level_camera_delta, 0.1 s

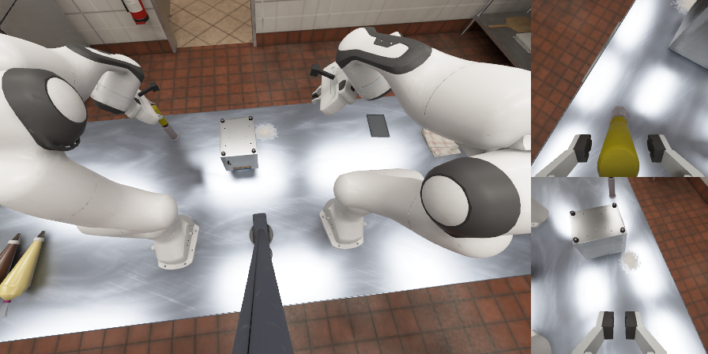R 185 558 554, -64 76 10, 15 0 99, 12. L -481 685 605, 37 88 28, 60 0 -80, 60. Camera 889, 0 92 39, 100 0 0

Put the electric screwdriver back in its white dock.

R500500500 L500500500500500500501
